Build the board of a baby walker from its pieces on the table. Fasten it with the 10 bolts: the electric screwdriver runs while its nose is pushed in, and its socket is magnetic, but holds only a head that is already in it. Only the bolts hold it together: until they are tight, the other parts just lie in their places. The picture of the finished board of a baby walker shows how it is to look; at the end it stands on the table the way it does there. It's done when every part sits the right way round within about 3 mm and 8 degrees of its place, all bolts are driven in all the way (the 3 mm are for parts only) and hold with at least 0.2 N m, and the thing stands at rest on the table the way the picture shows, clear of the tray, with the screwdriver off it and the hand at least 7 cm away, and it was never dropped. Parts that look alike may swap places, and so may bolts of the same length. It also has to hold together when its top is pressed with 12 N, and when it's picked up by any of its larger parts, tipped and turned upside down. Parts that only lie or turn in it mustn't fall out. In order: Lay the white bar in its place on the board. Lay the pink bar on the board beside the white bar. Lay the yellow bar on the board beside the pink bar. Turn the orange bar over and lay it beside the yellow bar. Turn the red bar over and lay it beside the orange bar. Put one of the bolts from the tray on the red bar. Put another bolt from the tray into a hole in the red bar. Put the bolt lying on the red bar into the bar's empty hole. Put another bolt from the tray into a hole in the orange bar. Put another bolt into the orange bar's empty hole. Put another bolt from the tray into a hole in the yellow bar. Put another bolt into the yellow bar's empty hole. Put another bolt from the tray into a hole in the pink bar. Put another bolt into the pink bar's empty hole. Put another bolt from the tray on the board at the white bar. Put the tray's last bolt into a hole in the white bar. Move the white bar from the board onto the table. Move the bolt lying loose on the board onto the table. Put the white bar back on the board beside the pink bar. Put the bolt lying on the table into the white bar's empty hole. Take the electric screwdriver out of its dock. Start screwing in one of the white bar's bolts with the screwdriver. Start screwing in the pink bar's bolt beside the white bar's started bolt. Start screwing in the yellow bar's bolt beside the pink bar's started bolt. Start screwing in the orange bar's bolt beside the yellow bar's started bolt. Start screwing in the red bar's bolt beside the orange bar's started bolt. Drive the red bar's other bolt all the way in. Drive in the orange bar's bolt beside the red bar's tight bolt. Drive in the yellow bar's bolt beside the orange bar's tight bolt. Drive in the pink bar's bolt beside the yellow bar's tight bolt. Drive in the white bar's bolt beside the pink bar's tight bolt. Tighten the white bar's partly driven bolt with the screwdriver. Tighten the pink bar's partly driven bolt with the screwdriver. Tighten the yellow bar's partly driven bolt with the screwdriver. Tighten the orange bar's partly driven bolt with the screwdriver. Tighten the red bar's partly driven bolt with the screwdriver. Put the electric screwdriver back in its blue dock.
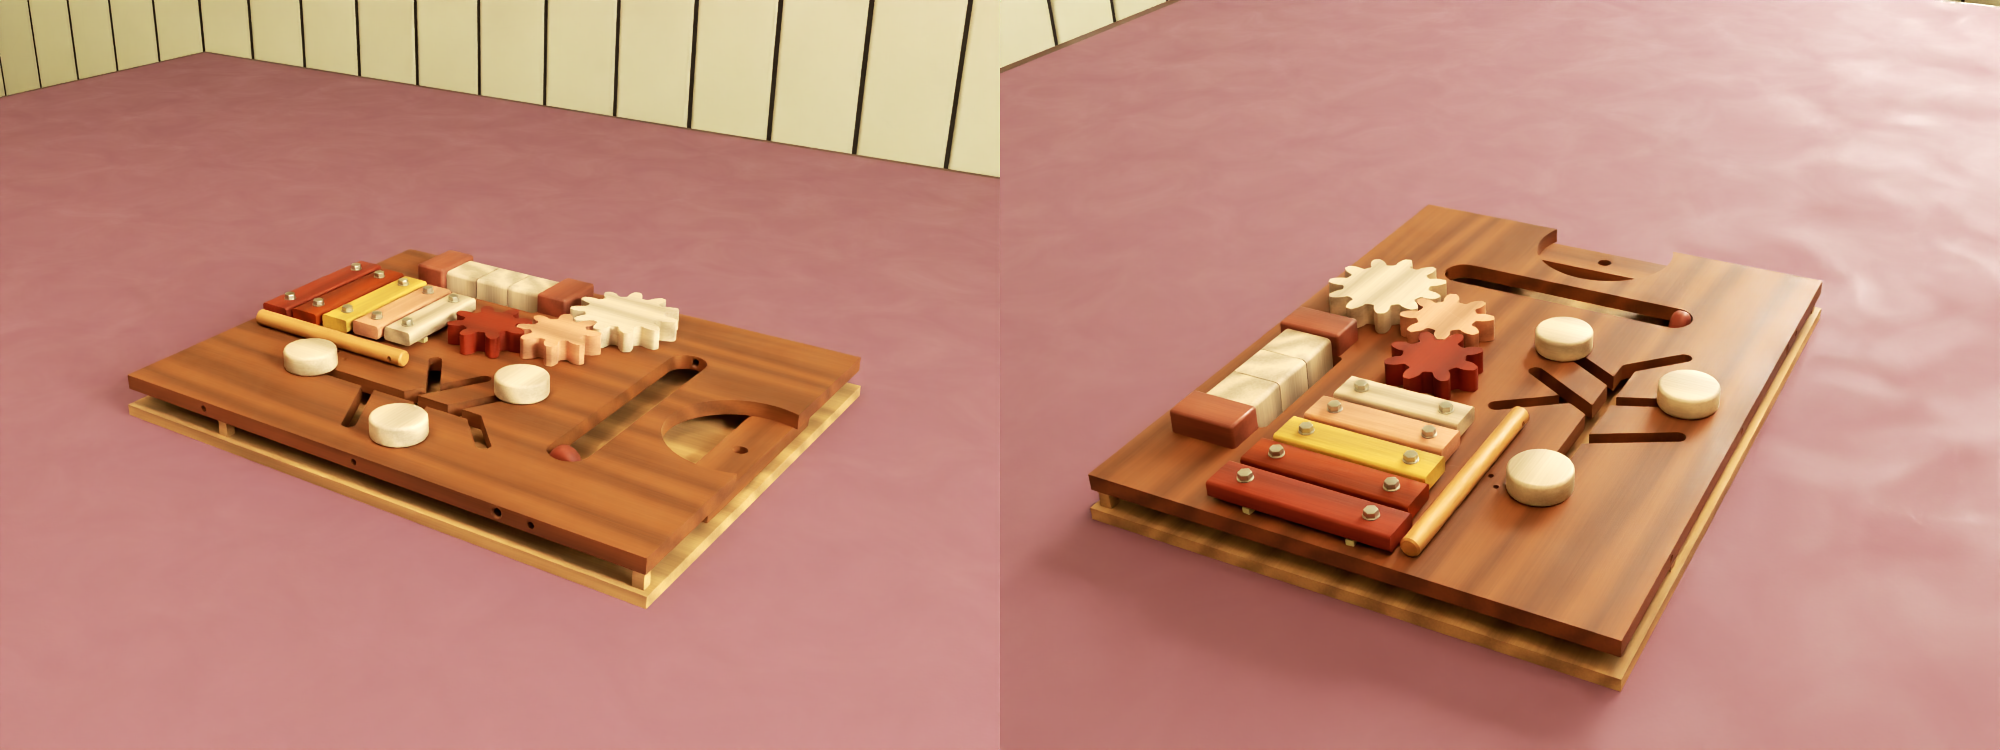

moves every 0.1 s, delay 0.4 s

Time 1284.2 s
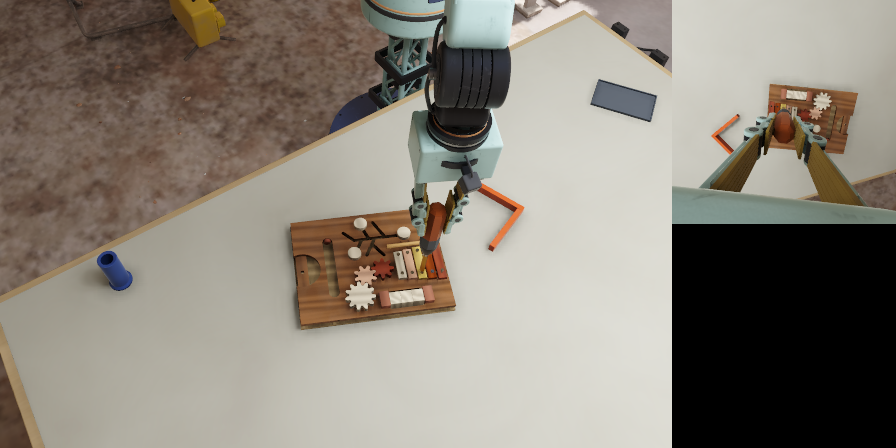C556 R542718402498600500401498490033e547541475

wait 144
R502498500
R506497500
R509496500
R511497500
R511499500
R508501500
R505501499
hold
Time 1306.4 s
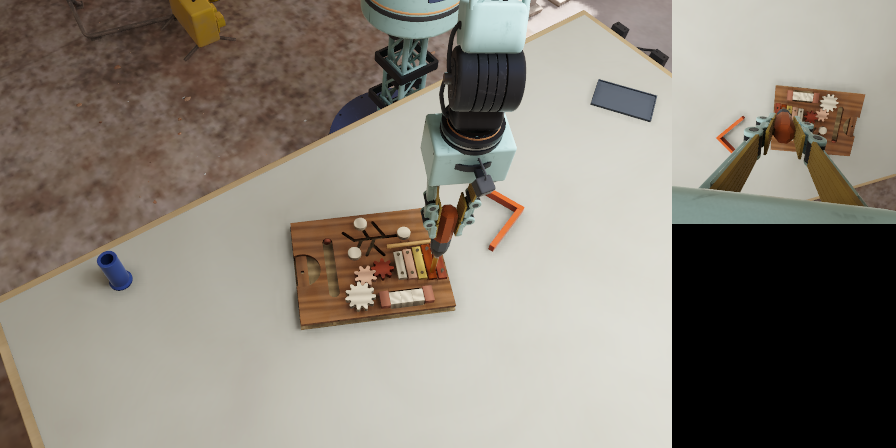C556 R547719402499600500400499490033e550542474

hold
R500499500
R500498500
hold
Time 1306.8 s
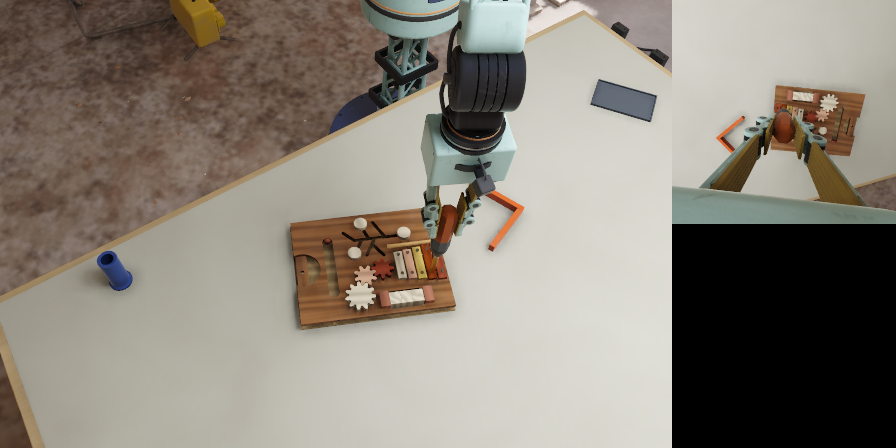C556 R547719402499600500400499490033e550542474

hold
hold
R500499500
R500500500
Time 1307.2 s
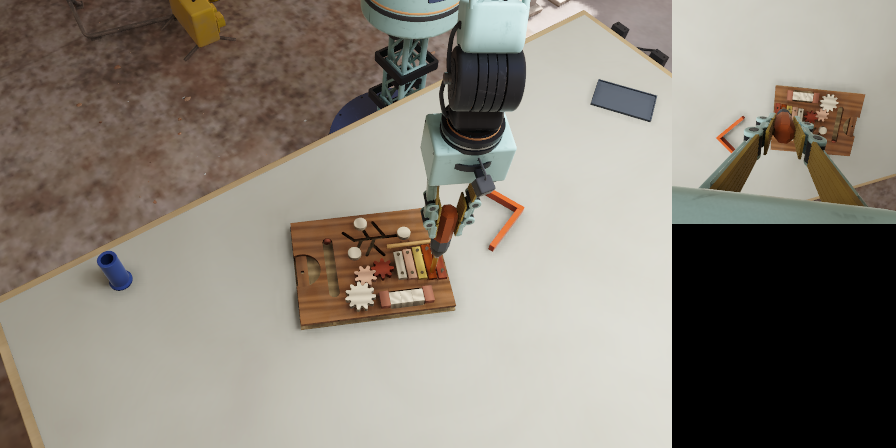C556 R547719402499600500400499490033e550542474

hold
hold
R500500500
hold
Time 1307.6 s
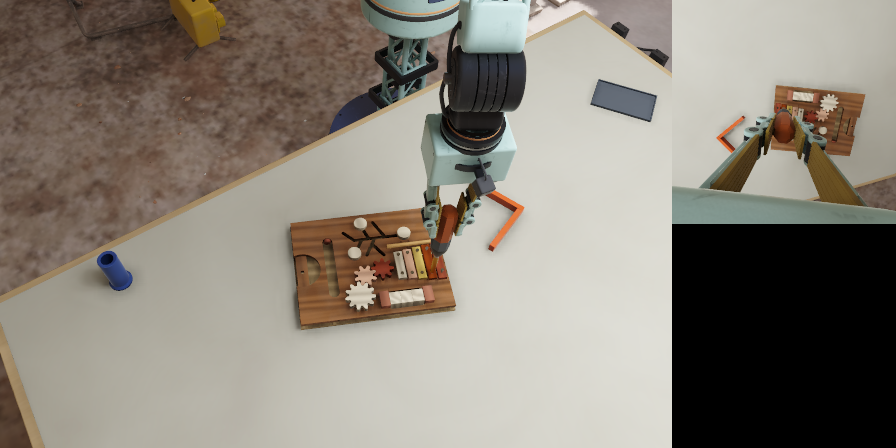C556 R547719402499600500400499490033e550542474

R500501500
hold
R500500500
hold
